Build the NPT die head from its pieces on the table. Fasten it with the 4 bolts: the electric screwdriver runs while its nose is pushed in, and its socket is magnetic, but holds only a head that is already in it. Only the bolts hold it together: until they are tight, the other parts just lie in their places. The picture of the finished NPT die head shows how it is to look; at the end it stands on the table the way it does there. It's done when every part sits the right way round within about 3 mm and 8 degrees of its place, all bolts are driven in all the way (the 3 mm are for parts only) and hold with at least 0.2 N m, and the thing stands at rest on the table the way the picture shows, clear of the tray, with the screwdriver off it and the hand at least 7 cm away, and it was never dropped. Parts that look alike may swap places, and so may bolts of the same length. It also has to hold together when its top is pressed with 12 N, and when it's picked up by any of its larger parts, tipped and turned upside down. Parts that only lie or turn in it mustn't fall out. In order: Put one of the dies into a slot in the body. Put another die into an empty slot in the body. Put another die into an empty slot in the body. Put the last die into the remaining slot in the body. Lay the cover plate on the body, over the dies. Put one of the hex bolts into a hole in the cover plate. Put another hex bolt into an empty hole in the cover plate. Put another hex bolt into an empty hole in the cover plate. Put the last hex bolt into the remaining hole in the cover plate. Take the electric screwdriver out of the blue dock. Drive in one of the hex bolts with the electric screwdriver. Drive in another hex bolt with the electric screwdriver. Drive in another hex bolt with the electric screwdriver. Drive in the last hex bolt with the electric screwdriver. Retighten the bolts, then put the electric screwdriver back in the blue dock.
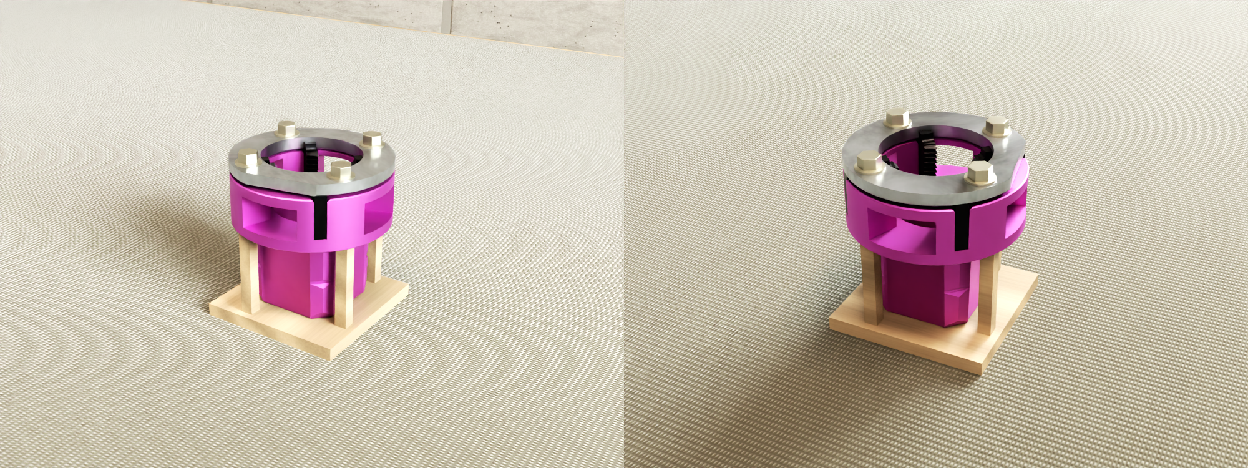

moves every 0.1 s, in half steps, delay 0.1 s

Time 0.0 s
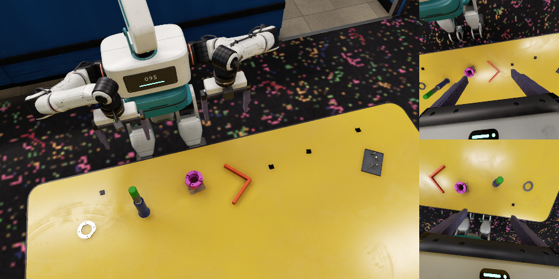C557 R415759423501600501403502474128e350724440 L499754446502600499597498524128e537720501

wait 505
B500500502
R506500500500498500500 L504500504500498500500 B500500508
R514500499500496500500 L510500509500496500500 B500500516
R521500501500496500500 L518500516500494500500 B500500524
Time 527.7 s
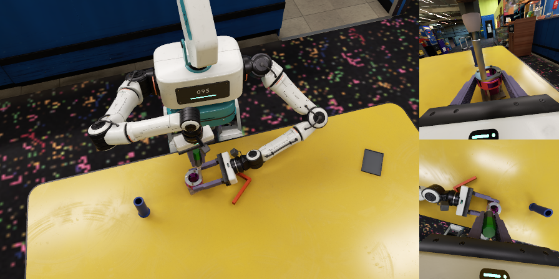C557 R473792420502600501408502461028e399742419 L462829419405523480479499598072e590801473

R497504500
R497508500
R499510499
R499510499
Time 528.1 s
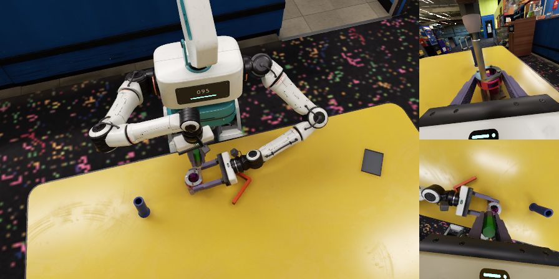C557 R473792420502600501408502461028e399744419 L462829419405523480479499598072e590801473

R497510500
R497510500
R497510500
R499512499
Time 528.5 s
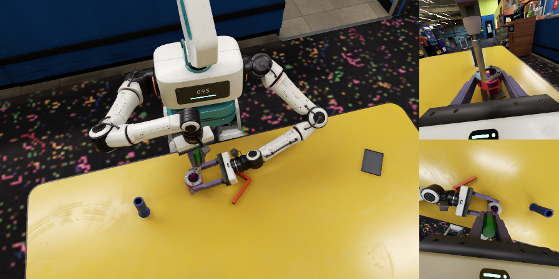C557 R473793420502600501408502461028e399744419 L462829419405523480479499598072e590801473

hold
hold
hold
hold
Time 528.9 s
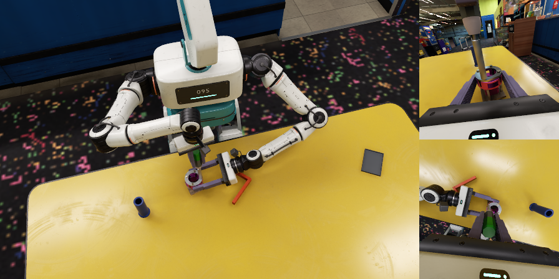C557 R473793420502600501408502461028e399744419 L462829419405523480479499598072e590801473

hold
Re507530493
hold
hold
hold
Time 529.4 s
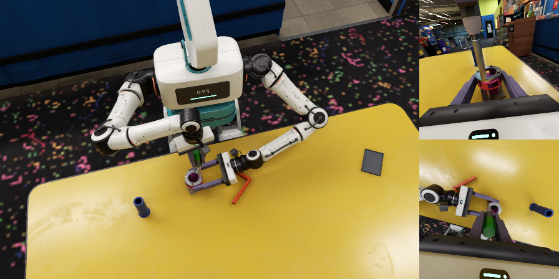C557 R473793420502600501408502461028e400748418 L462829419405523480479499598072e590801472

hold
hold
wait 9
R497508500
R497506500e499490501
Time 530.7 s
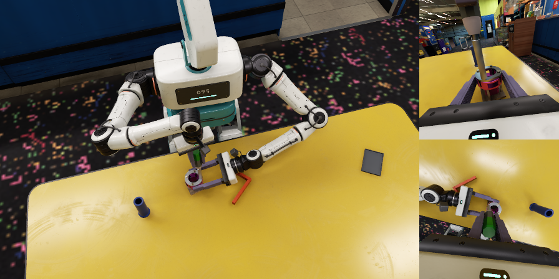C557 R473793420502600501408502461028e400748418 L462829419405523480479499598072e590801473

R497496500e496478504
R497488500
R494482497e498470509
R490472493e492456514
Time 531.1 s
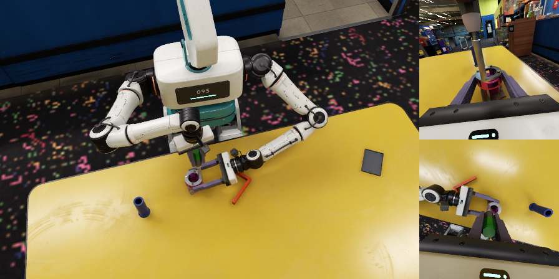C557 R473792420502600501408502461028e400745419 L462829419405523480479499598072e590801473

R481474485e485458516
R478484477e477470517
R475494477
R475504480
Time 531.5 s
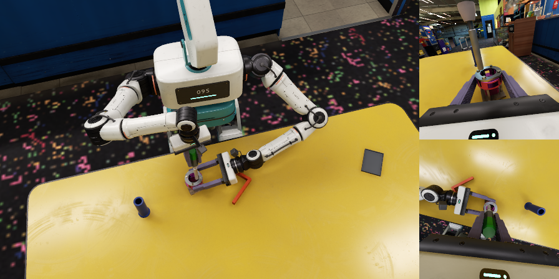C557 R469788417501600502408501461028e396737422 L462829419405523480479499598072e590801473

R482512484
R490514491e487504502
R497512497
R500508500
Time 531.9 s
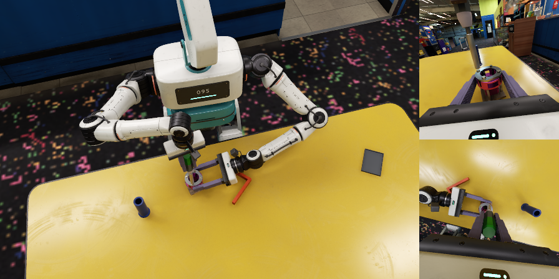C557 R465790413501600501408501461028e392738423 L462829419405523480479499598072e590801473

R500506500
hold
R500502500
hold
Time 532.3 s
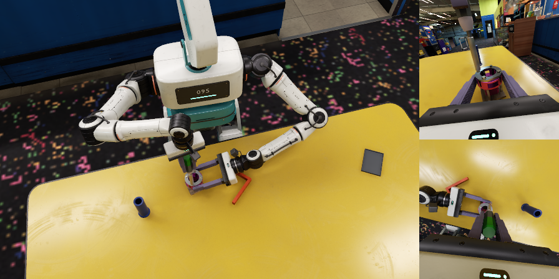C557 R465791413501600501408501461028e392739423 L462829419405523480479499598072e590801473

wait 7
R500504500
R500506500
hold
R499506499
hold
R500506500
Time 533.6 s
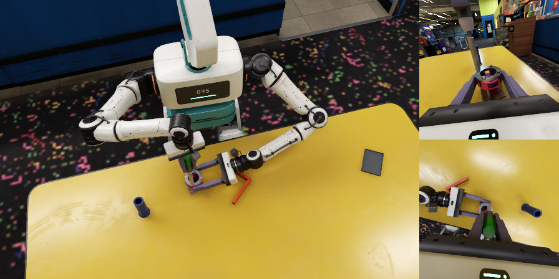C557 R465791413501600501408501461028e392739423 L462829419405523480479499598072e590801473

R500506500
hold
hold
R501506499
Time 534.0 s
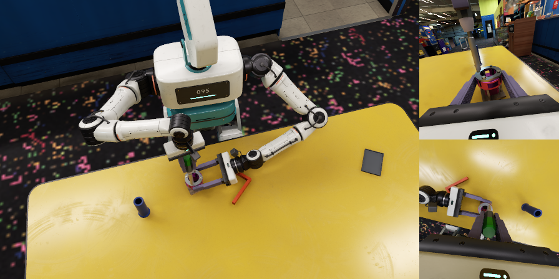C557 R464791414501600502408501461028e392739422 L462829419405523480479499598072e590801473

R500508497
hold
hold
hold
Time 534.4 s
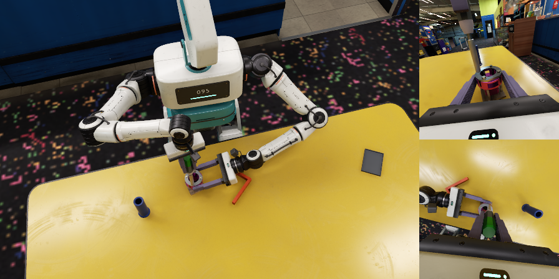C557 R465792413501600501408502461028e391739422 L462829419405523480479499598072e590801473

hold
Re511552483
hold
hold
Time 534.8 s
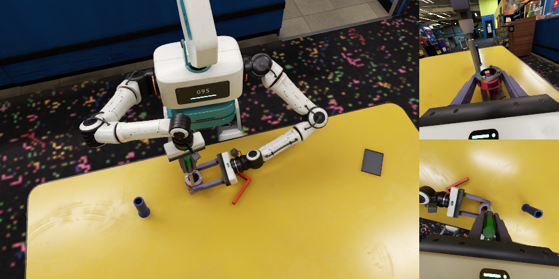C557 R465792413501600501408501461028e392744421 L462829419405523480479499598072e590801473

hold
hold
R499508499
R497512500
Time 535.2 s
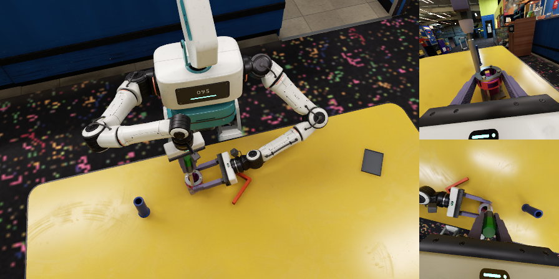C557 R465792413501600501408502461028e393746420 L462829419405523480479499598072e590801473

hold
R497510500
hold
R500512500
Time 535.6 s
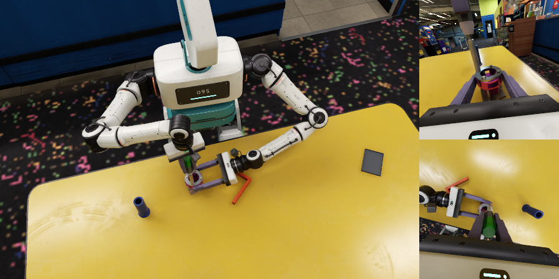C557 R465793413502600501408502460028e392746420 L462829419405523480479499598072e590801473

hold
R499512499
R497512500
hold
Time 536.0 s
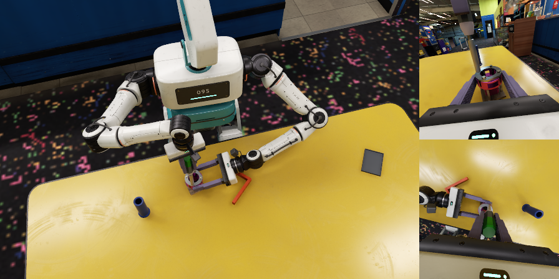C557 R465793413501600501408502461028e393746420 L462829419405523480479499598072e590801473

hold
hold
Re507530490
hold
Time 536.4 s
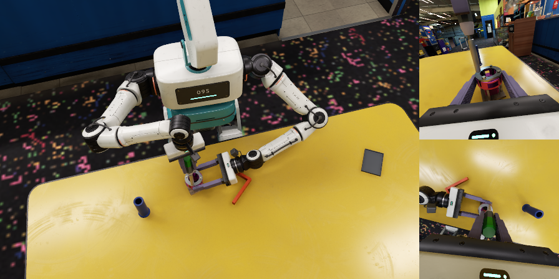C557 R465793413502600501408502461028e393746420 L462829419405523480479499598072e590801473

hold
hold
hold
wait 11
R499508499e497494503
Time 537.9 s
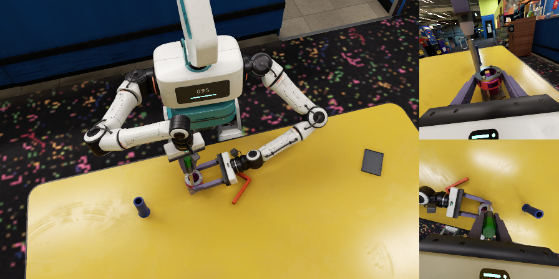C557 R465793413502600501408502461028e393749419 L462829419405523480479499598072e590801473

R499502499
R499490499e497480506
R499482501e498468509
R499476507e496462510
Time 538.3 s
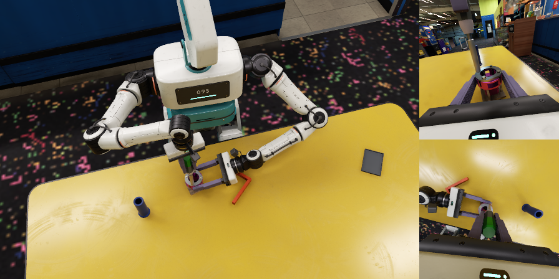C557 R465792413501600501408502461028e393747420 L462829419405523480479499598072e590801473

R499472516e496456513
R502480524e495458514
R503488532e493468513
R503492541
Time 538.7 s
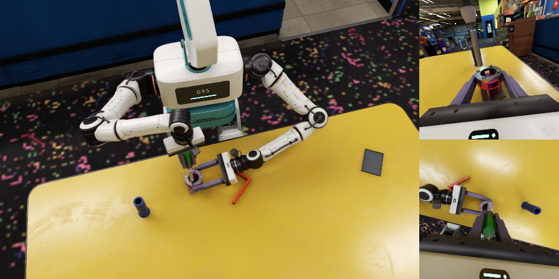C557 R465788417501600501408501461028e392738422 L462829419405523480479499598072e590801473

R505500542
R504506537
R504512528
R505514515
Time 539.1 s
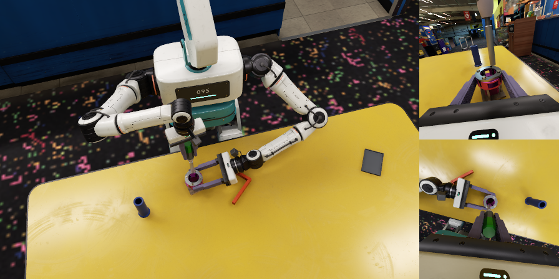C557 R466788425501600501408501461028e392736423 L462829419405523480479499598072e590801473

R503514506
R501512501
R501508501
R500504500
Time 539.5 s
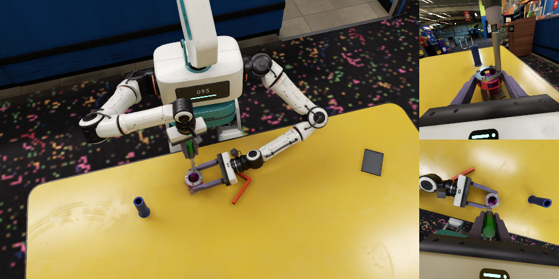C557 R466791428501600501408501461028e393737423 L462829419405523480479499598072e590801473

R500502500
hold
hold
hold
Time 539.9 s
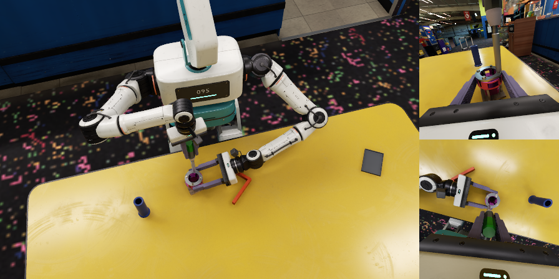C557 R466791428501600501408501461028e393737423 L462829419405523480479499598072e590801473

hold
hold
hold
hold
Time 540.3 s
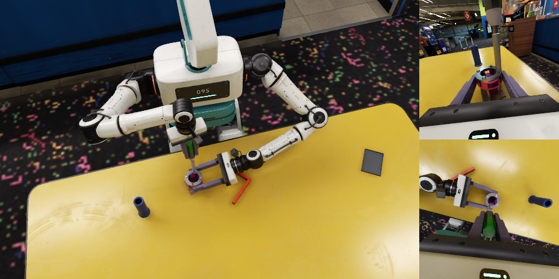C557 R466791428501600501408501461028e393737423 L462829419405523480479499598072e590801473

hold
R500504500
R500506500
hold
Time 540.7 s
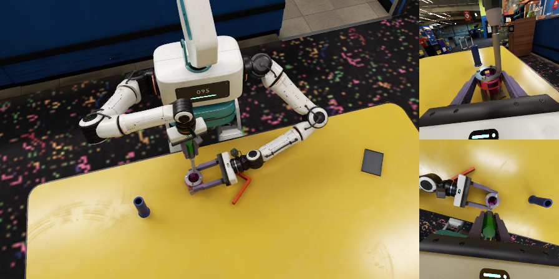C557 R466791428501600501408501461028e393737423 L462829419405523480479499598072e590801473

hold
R501506499
hold
hold
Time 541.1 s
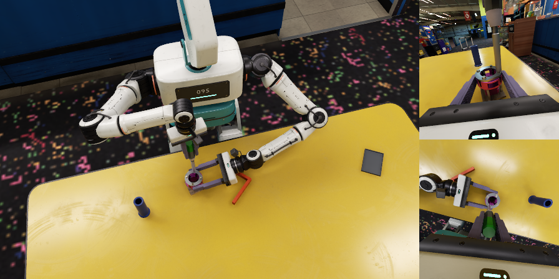C557 R466791428501600501408501461028e393737423 L462829419405523480479499598072e590801473

R500506500
hold
hold
R499506499
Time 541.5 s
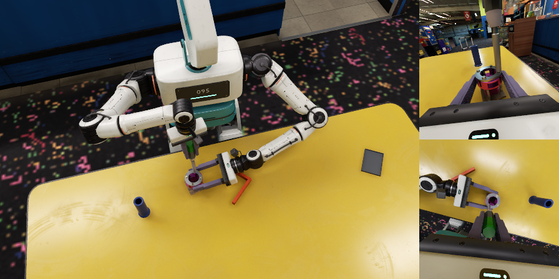C557 R467791428501600501408502461028e392737423 L462829419405523480479499598072e590801473

hold
hold
hold
hold
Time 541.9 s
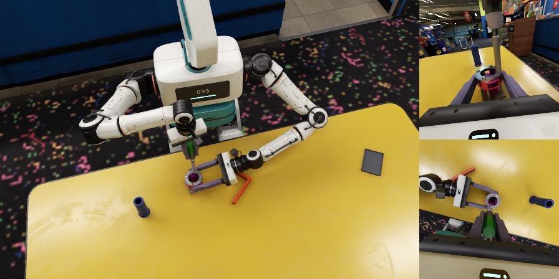C557 R467792428501600501408502461028e392738423 L462829419405523480479499598072e590801473

hold
Re515556478
hold
R499502499
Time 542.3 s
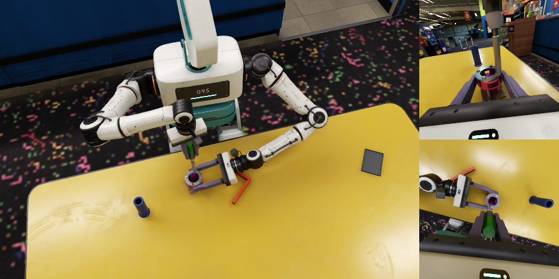C557 R466792428502600501408502461028e393743421 L462829419405523480479499598072e590801473

hold
R500506500
R500510500
R500510500
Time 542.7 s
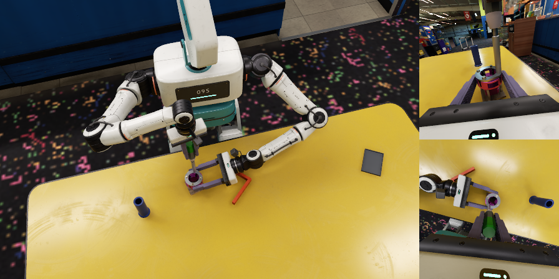C557 R467792428502600501408502461028e394745420 L462829419405523480479499598072e590801473

R497510500
hold
R499510499
R500510500
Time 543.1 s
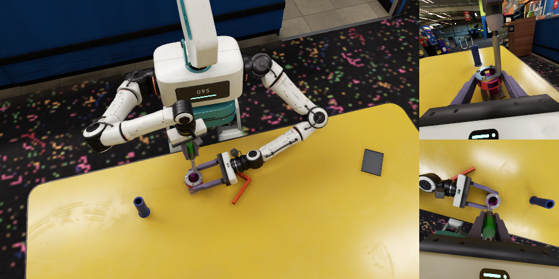C557 R466793428502600501408502461028e394745420 L462829419405523480479499598072e590801473

R500510500
hold
hold
hold
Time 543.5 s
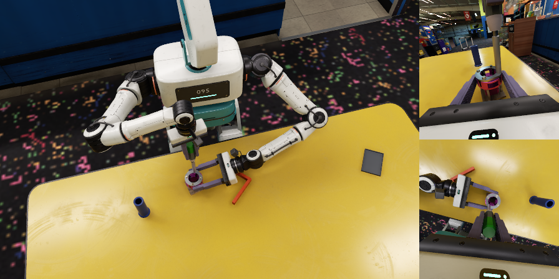C557 R467793428501600501408502461028e394745420 L462829419405523480479499598072e590801473

hold
Re509536490
hold
hold
hold
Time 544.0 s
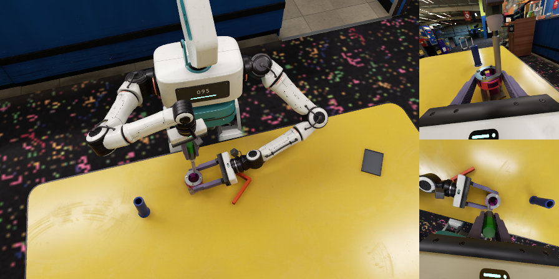C557 R467793428501600501408502461028e396749419 L462829419405523480479499598072e590801473

hold
hold
hold
hold
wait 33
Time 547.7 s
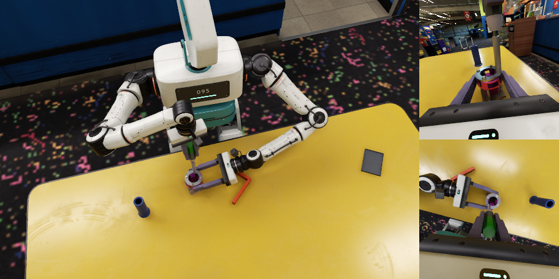C557 R467793428501600501408502461028e396749419 L462829419405523480479499598072e590801473

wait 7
R500508500e496494502
R500502500e496484504
R501494501e497478506
R497486500e495474506
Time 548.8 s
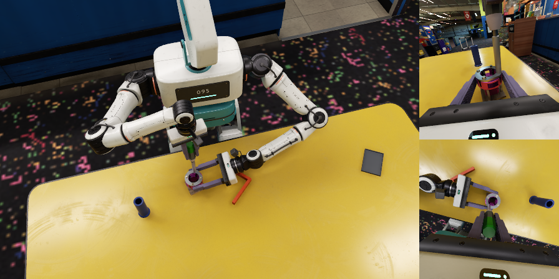C557 R467792428501600501408502461028e395747419 L462829419405523480479499598072e590801473

R491480498e486468512
R480470489e477460519
R469472480e466458525
R456474468e450460533
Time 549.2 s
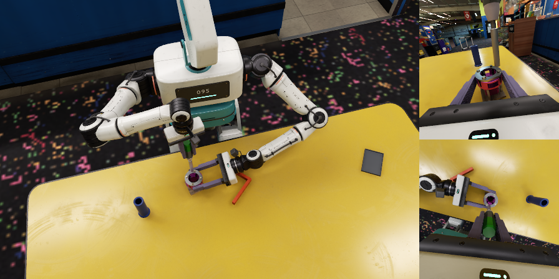C557 R464788426501600501408501461028e392741422 L462829419405523480479499598072e590801473

R439476457e442478533
R427478449e436486537
R423480448
R421480447e450498533
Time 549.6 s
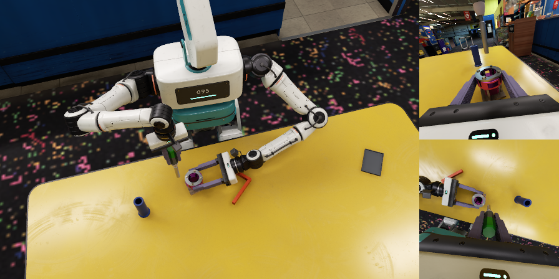C557 R449783416501600502408502461028e380735429 L462829419405523480479499598072e590801473

R421482444e456492536
R423480442
R426480445e471494525
R427482449
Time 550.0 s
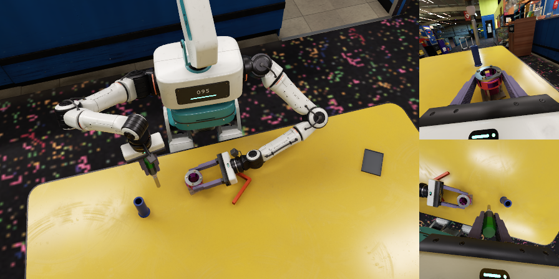C557 R432779404502600502408502461028e370735436 L462829419405523480479499598072e590801473

R432484453e481500518
R442496460
R456506471
R472518483
